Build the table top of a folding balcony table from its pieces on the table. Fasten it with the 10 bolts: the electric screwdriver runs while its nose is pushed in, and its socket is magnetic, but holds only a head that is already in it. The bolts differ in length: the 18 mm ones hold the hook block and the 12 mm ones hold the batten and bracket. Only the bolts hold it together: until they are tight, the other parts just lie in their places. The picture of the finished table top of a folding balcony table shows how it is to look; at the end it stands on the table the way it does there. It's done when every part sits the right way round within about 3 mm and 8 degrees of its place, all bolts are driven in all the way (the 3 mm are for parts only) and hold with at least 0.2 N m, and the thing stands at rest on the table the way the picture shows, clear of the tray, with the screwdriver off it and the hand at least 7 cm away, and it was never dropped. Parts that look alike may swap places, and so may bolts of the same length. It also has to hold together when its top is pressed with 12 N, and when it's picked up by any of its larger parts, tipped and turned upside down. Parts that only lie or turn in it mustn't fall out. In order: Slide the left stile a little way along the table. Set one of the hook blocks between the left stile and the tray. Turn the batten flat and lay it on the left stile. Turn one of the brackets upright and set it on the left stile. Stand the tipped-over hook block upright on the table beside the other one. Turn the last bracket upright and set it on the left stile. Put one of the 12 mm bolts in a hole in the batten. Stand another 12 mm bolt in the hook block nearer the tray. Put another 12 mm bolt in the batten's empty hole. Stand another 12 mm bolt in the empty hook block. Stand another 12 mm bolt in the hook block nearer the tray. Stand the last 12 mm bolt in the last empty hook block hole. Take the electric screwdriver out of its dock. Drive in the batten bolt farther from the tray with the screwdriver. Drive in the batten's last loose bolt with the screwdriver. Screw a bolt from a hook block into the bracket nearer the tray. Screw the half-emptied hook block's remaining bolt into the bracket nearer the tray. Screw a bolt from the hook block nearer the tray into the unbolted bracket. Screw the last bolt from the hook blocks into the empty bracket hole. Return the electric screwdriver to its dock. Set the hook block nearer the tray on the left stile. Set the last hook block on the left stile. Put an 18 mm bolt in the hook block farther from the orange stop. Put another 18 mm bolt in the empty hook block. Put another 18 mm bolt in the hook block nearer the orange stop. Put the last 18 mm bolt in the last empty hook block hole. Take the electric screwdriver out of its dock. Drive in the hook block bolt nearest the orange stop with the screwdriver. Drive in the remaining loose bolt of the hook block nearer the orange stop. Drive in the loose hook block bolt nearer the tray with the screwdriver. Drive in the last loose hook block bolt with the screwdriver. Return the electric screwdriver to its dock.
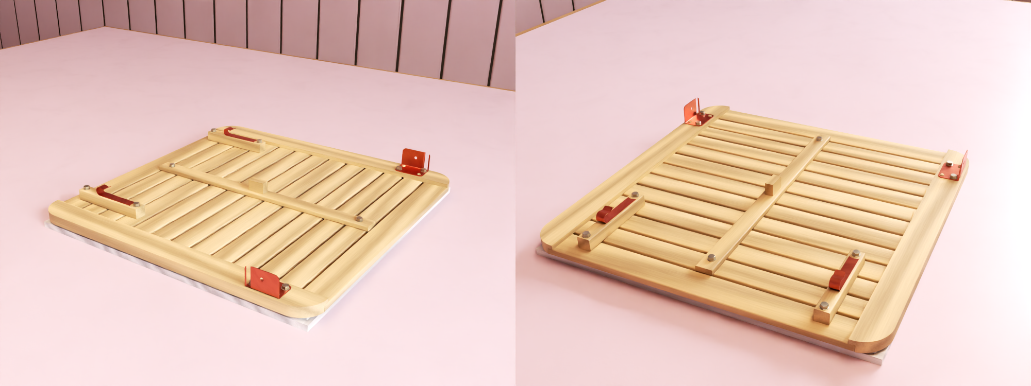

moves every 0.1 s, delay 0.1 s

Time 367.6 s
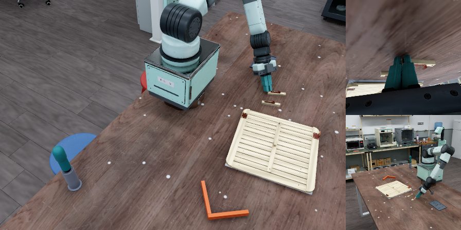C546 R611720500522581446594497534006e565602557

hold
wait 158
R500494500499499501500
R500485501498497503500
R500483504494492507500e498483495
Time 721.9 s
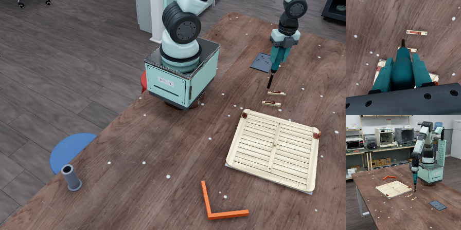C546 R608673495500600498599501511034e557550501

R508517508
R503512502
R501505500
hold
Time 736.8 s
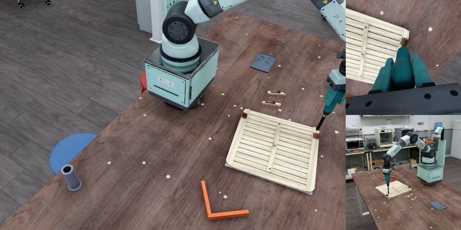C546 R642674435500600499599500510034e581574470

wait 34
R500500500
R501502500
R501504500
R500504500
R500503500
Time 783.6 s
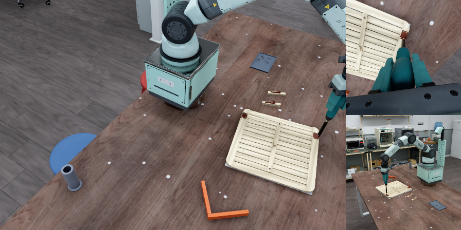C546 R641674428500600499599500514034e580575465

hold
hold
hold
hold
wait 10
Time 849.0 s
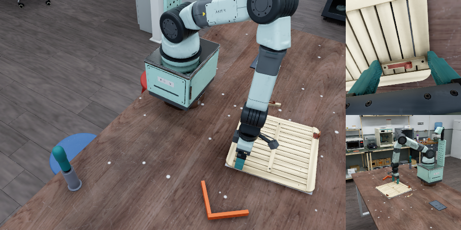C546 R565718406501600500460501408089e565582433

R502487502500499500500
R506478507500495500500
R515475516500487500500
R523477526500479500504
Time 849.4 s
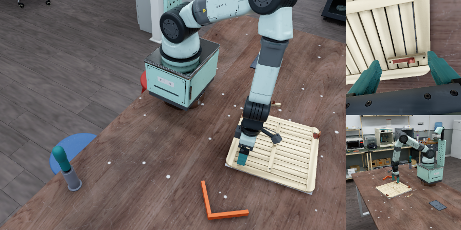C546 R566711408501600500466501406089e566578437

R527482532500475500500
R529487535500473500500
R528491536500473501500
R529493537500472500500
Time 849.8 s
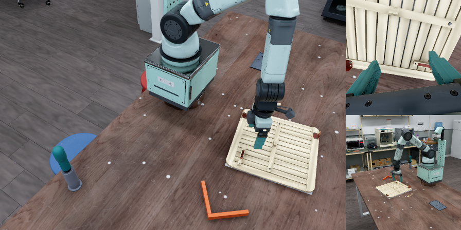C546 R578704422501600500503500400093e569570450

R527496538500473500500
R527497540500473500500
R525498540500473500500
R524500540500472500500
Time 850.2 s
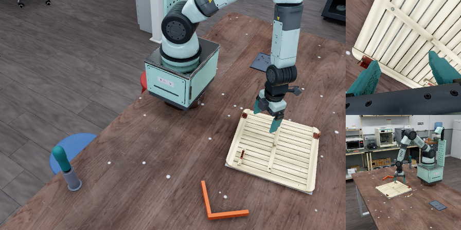C546 R590702439500600500543500410093e573568463

R523502542500472500500
R521503542500473500500
R521504543500473500500
R521506543500473500500
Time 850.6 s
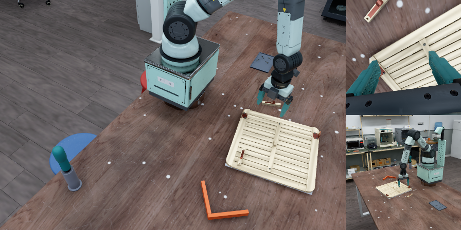C546 R600703457500600500577500436093e577568475

R518509542500474500500
R516512539500476500500
R513516532500480500500
R509518525500485500500
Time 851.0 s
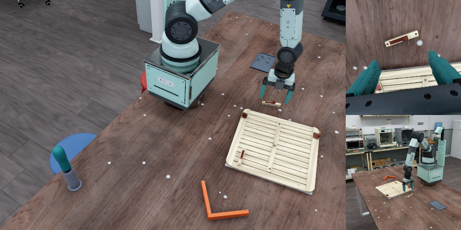C546 R608707475500600500595500469093e581571486

R505519513500491500500
R502516505
R501508501
R500502501
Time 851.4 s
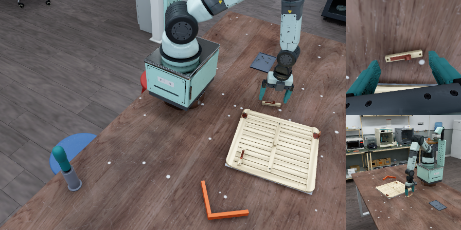C546 R610715480500600500598500480093e586578490

hold
hold
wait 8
R500501499500499500496
R500505499
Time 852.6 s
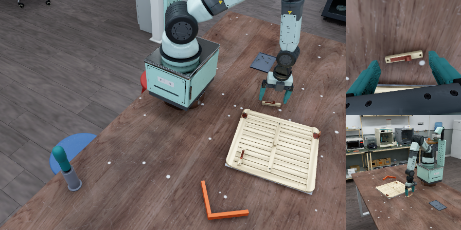C546 R610715480500600500598500480093e586578489

R500509500
R500510500
R501510500
R501508500
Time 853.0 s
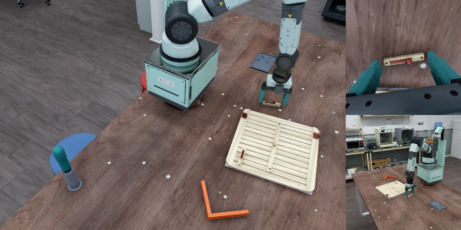C546 R610718480500600500598500481089e588581488

R500507500
R500505500
R500504500500500500460
R500502500500500500460
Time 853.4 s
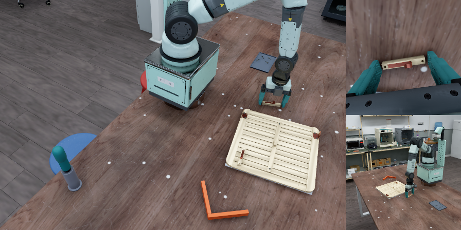C546 R610721480500600500598500481089e589584488

R500501500500500500460
R500500500500500500460
R500500500500500500490
R500500500500500500490
R500500500500500500490
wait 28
R500494499500501500500
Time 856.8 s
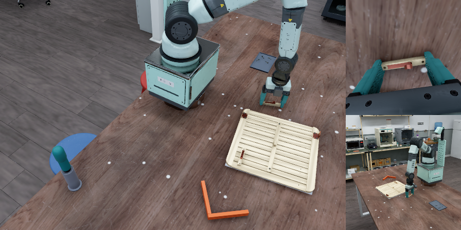C546 R610722480500600500598500481078e590584488

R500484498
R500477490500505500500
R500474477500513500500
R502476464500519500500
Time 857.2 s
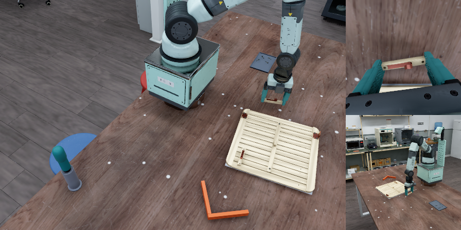C546 R610714477500600500597500475078e587579488

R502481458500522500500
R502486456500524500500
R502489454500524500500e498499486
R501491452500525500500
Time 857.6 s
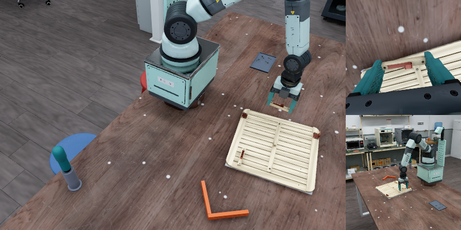C546 R611706458500600500583500444078e583574481

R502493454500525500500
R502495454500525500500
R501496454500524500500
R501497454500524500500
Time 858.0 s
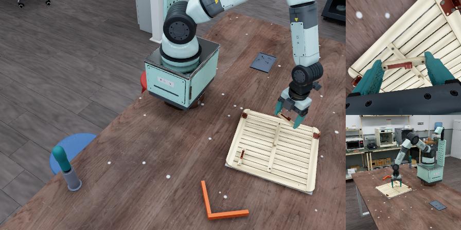C546 R611704438500600500556501417078e583576474

R501498453500525500500
R501500454499525500500
R502501454499525500500
R502503454500525500500
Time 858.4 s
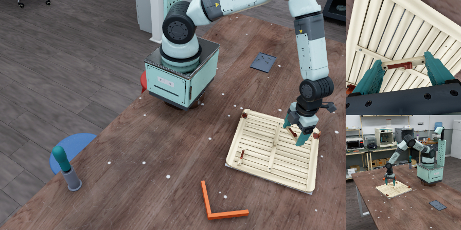C546 R612703418499600500521500402078e585582466

R502505455500524500500
R501508455500525500500
R502510458499523499500
R501514461499521499500
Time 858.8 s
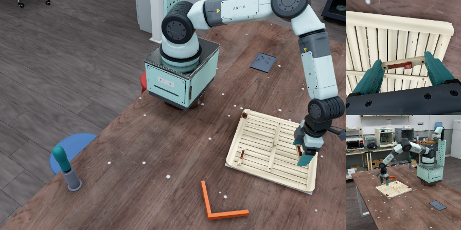C546 R612706398499600501483501401078e587593457

R501517469500517500500
R500518479500511500500
R500517490499505499500
R500514496
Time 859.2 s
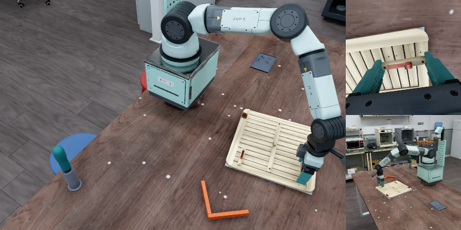C546 R612713386499600501462500407078e587605448

R500507499500500500500
R500501500
hold
hold
R500500500
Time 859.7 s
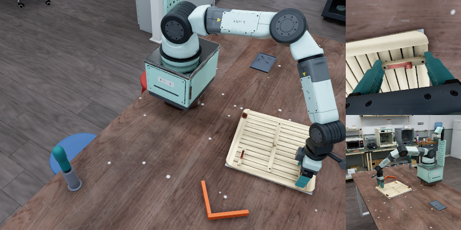C546 R612715386500600500462500408078e587608446

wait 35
R501502500
R502504500500501501500
R501504500
R500503500
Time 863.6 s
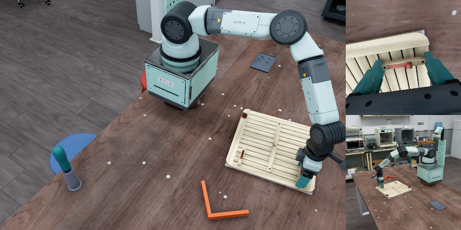C546 R613716386499600500461500408078e588609446

R500503500
R500503500
R500502500
R500502500
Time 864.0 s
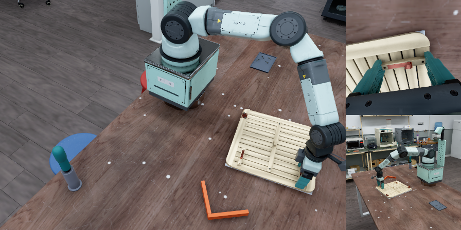C546 R613718386499600500461500408078e588610446

R500502500
hold
R500500500
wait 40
R500500500500500500514
R500500500500500500511
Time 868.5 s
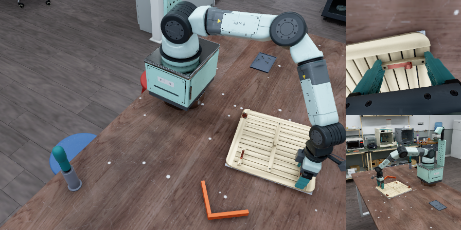C546 R613718386499600500461500408078e588610446

hold
hold
hold
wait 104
R500498500
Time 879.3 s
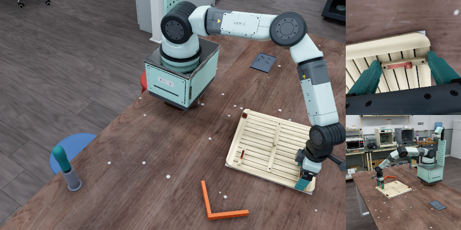C546 R613718386499600500461500408089e588610446

R500489502500499500500
R501480507501497501500
R501477523503491501500
R502479539506485502496
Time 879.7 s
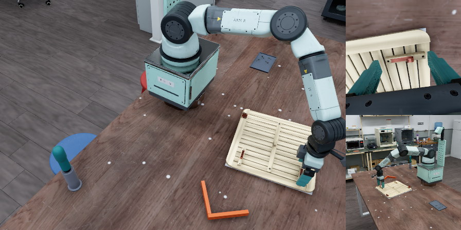C546 R613712388498600501465501406089e588607447

R501484548507481502500
R502487553508479502489
R502490555509478502500
R502492553509479501493
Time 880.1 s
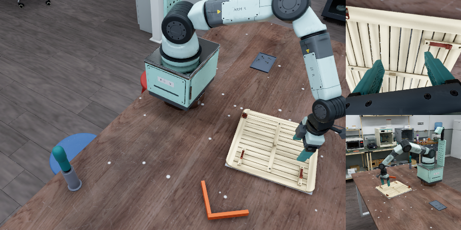C546 R614705409494599511493510401078e588595457

R503493555509479500500
R504494554509479500493
R503495554510479499500
R502497553510479499494
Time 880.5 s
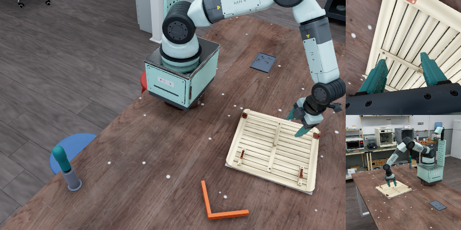C546 R615702433489597521524523406064e588587465

R503497555510479498500
R503497554510480497494
R502498555511480497500
R502499553511480496494
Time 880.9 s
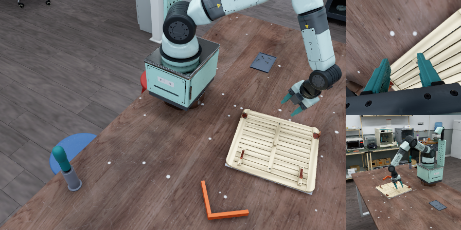C546 R617701457484594531553535423052e587583472

R503499554512480495500
R502500552512481495494
R502500554512481495500
R503500554512481494494
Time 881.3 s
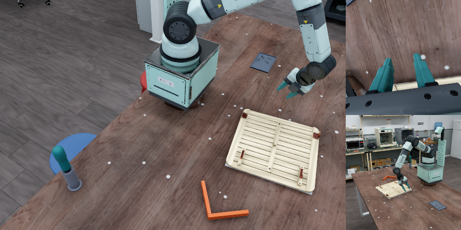C546 R618701480480589542576541449040e587582476

R503501554512481493500e505506512
R503502552512482493493
R503503554512482493500
R503504554513483492497
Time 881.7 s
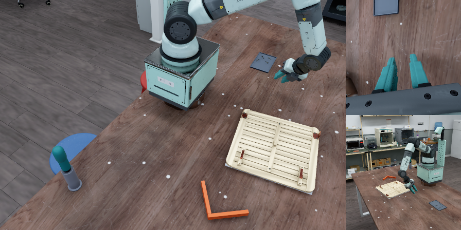C546 R619701504475583551590539480027e589584481

R503504553513484491500
R503504552513484491500
R503505553513484491500
R502507553513485490500
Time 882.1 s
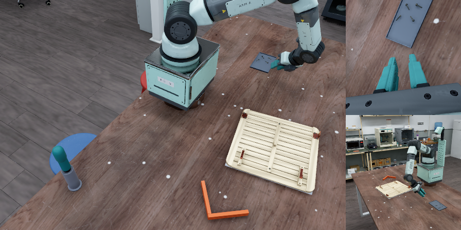C546 R620703527472575559596528511024e592590484

R503509553514485490500
R503511547513487490500
R502514541511489491500
R501517533509491493500
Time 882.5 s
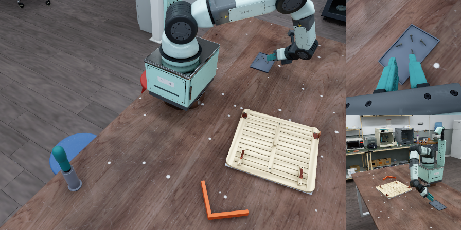C546 R622708549469567567593509535024e596601489

R501518520506495496500
R500516510503498498500
R500510503
hold
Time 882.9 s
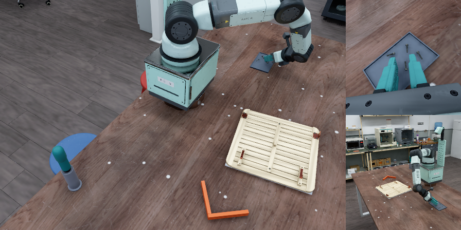C546 R622715557467564569591501542024e599611492

hold
hold
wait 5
R500501500500500499496
R501503500
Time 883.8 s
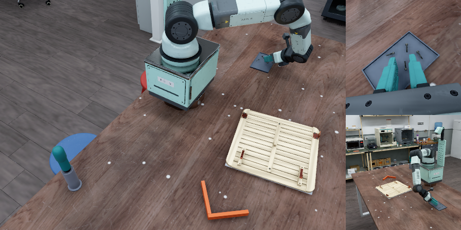C546 R622715557468564569591501542024e599612492

R501505501
R501506501500500500496
R501505500
R500504500500500500495
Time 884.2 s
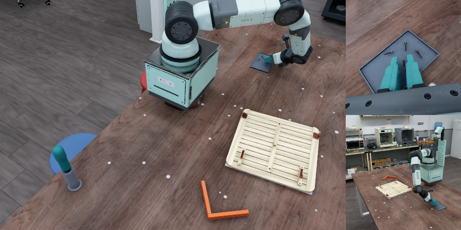C546 R622717557468564569591500542016e599613492

R500504500
R500504500
R500503500
R500503500
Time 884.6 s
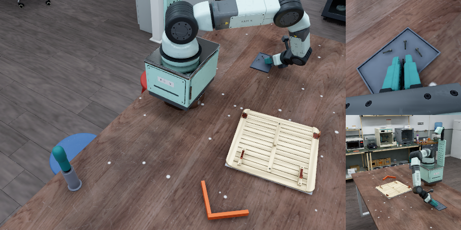C546 R622718557468564569591500542011e599615492

R500500500
hold
hold
hold
hold
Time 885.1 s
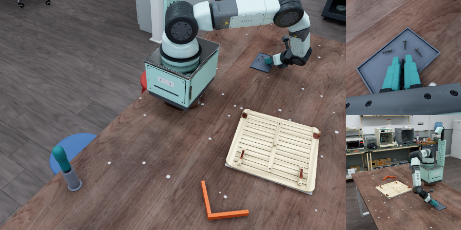C546 R623718557468564569591500542011e599615492

R500500500500500500497
hold
hold
R500500500500500500497
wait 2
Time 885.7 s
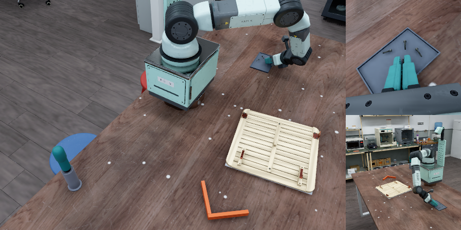C546 R623718557468564569591500542006e599615492

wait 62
R500497499
R499488497
R499480491498500500500
R500477477493501500500
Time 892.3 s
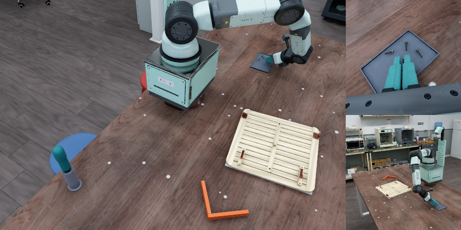C546 R622715556468565569591500542006e599613491

R499478462489502500500
R498482453487502500500
R498486448486502500500
R498490447486503499500
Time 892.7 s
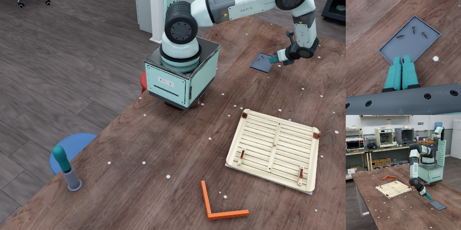C546 R622706539470575558592507538006e595597489

R498492446485503499500
R498493447485503499500
R498494445485503499500
R498495445485503499500
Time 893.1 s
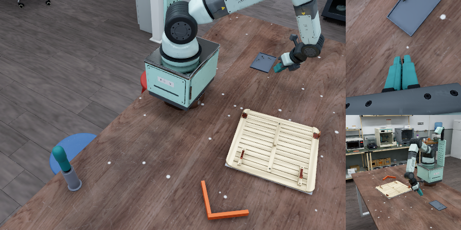C546 R621703515474587542594513531006e590585487

R498495443484503499500
R499496445485503498500
R499496446485504498500
R499497446485504498500
